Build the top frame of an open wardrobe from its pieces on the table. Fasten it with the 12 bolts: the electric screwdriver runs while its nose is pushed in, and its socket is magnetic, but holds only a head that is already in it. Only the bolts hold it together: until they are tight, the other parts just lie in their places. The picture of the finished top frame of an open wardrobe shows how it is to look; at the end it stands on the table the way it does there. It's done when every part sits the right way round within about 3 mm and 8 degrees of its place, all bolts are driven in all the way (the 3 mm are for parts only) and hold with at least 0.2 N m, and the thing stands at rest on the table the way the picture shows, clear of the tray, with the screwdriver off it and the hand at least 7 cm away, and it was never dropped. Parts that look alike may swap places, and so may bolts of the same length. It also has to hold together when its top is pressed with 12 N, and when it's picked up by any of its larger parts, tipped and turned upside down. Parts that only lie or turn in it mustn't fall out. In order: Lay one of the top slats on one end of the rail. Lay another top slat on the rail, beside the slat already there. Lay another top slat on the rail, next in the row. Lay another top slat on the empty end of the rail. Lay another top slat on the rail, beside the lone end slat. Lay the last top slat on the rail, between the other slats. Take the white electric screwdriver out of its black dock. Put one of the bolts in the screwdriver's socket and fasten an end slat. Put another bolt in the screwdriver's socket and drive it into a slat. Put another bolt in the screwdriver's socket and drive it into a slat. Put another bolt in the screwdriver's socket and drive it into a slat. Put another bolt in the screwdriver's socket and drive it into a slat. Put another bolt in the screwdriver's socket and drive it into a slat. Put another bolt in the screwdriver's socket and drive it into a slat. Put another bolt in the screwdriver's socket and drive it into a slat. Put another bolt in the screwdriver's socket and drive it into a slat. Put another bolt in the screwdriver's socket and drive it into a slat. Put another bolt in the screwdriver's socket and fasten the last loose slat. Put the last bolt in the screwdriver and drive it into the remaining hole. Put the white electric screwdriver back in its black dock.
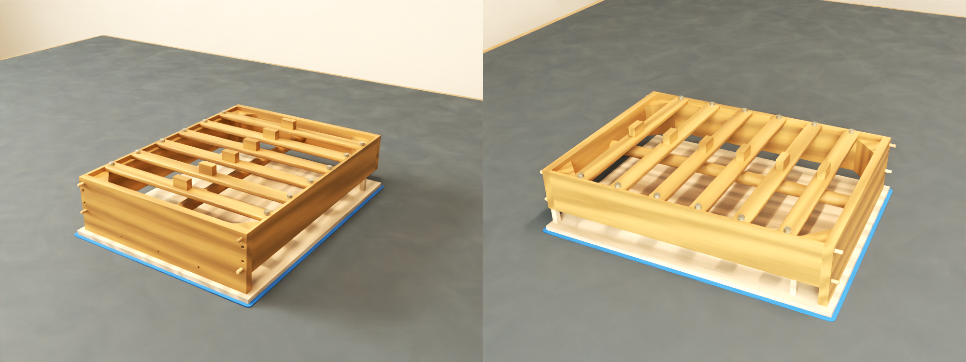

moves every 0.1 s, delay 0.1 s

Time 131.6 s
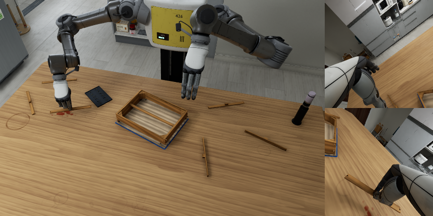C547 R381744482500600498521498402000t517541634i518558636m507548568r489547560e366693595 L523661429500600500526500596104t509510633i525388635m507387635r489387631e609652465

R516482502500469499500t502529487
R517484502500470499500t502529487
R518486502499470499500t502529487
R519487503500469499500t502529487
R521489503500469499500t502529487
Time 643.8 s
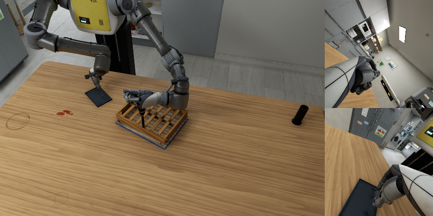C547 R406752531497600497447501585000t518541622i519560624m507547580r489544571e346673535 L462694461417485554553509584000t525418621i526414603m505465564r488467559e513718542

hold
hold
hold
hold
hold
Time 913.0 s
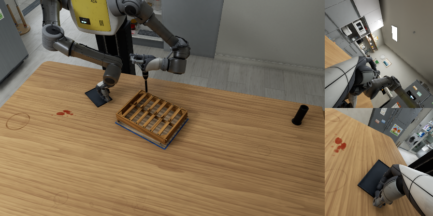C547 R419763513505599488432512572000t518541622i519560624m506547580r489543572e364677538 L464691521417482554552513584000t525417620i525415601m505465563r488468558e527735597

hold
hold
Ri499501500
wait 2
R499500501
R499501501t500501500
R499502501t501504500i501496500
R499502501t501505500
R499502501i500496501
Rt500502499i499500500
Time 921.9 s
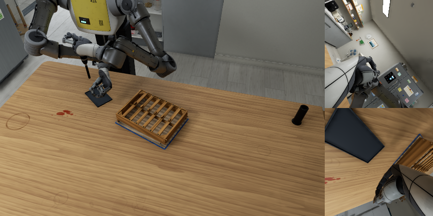C547 R410736496446514417562573472000t519545622i520557623m507548568r489547560e341683537 L398663522448483583583513555000t525417620i525415601m505465563r488468558e503725541

R497496513484509478500t499505498
R497496513485509478500t499505498
R496495514485508477500t499505498e494521507
R496495514485507477500t499505498
R495494514485506477500t499505498
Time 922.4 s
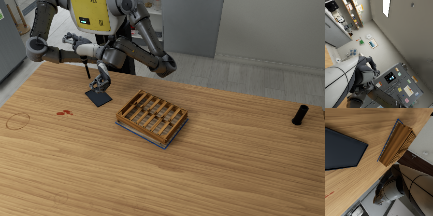C547 R409734502440517422579532447000t519545622i520557623m507548568r489547560e337696540 L399663522448483583583513555000t525417620i525415601m505465563r488468558e503725541

R495493513485506477500t499505498
R496488511489505482500t499505498i501495497
R497483509493503490500t499505498
R498479506496501496500t499505498e499493497
R498479503t499505498
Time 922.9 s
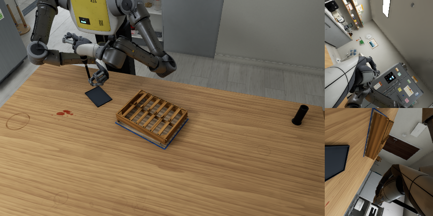C547 R407728508440522423579497438000t519545622i520557623m507548568r489547560e335704544 L399663522448483583583513555000t525417620i525415601m505465563r488468558e503725541

R499485501t499505498
Rt499505498
Rt499505498
Rt499505498
Rt498505498
Rt498505498
Rt498505498
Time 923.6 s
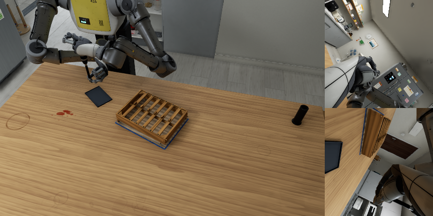C547 R407723508440521423579496438000t519545622i520556623m507548568r489547560e335701542 L399663522448483583583513555000t525417620i525415601m505465563r488468558e503726541

Rt498505498
Rt498505498
Rt498505498
Rt498505498
Rt498505498
Rt498505498
Rt498505498
Rt498505498
Rt498504498
Rt498504498
Rt498505498
Rt498505498
Rt498505499
Rt498505499
Rt498504498
Rt498504498
Rt498504499
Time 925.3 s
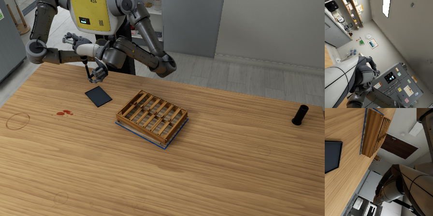C547 R407723508440521423579496438000t519545622i520557623m507548568r489547560e335701543 L399663522448483583583513555000t525417620i525415601m505465563r488468558e503726541

Rt498504499
Rt498504499
Rt498504498
Rt498504498
Rt498504499
Rt498504499
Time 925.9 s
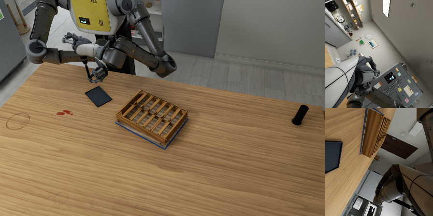C547 R407723508440521423579496438000t519545622i520557623m507548568r489547560e335701543 L399663522448483583583513555000t525417620i525415601m505465563r488468558e503726541

Rt498504499
Rt498504499
Rt498504499
Rt498504498
Rt498504498
Rt498504498
Rt498504499
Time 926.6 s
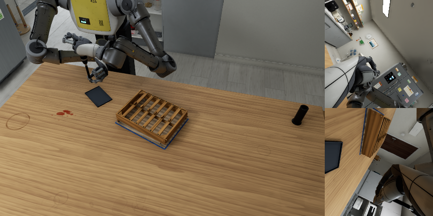C547 R407723508440521423579496438000t519546622i520557623m507548568r489547560e335701543 L399663522448483583583513555000t525417620i525415601m505465563r488468558e503726541

R499497501501501500500t498504499
R499494501501502500500t498504499
R500492501501502499500t498504498
R500494502t498504498
R499496502t498504498
R499497501t498504499
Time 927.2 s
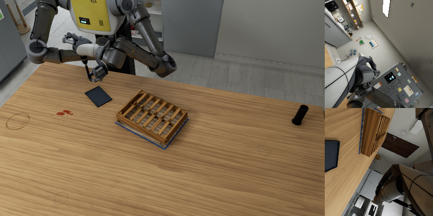C547 R407721508439523424577497437000t519545622i520557623m507548568r489547560e335701542 L399663522448483583583513555000t525417620i525415601m505465563r488468558e503726541

R499497500t498504499
R499497500t498504499
R499496501t498504498
Rt498504498
R499497502t498504498
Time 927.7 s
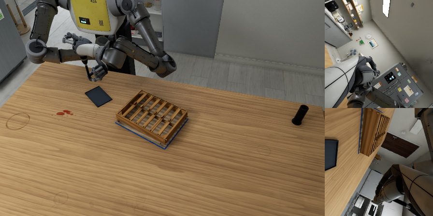C547 R407720507439523424577497437000t519546622i520557623m507548568r489547560e335700542 L399663522448483584583513555000t525417620i525415601m505465563r488468558e503726541

Rt498504499 L499499502500500500500
R500499501t498504499
R500501501t498504499
R499502502t498504498
R499503502t498504498
